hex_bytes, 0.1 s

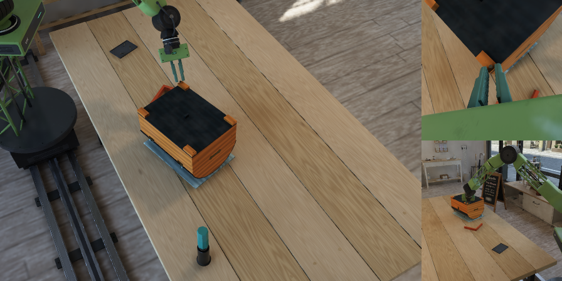R -124 1164 1245, 20 76 -61, -97 8 -23, 14. Base. Camera 1368, -1 77 63, 100 1 0

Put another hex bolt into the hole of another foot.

8217FC7D9800800800DD1800800800
